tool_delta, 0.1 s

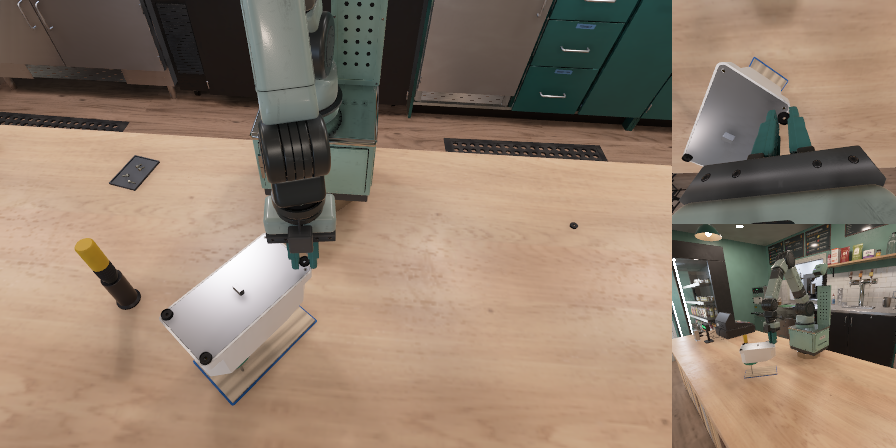R -46 525 352, 0 100 0, 100 0 5, 17. Camera 756, 1 78 63, 100 -1 0

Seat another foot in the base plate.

R500501504500500500494
